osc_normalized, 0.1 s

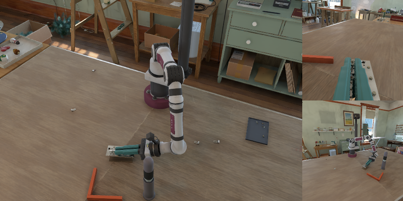R 441 21 830, 37 -91 -19, -92 -38 0, 6. Camera 989 458 1718, -66 -34 -67, -45 89 -1

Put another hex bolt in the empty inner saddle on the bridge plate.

[0.000, -0.001, -0.019, 0.000, 0.000, 0.000, 1.00]
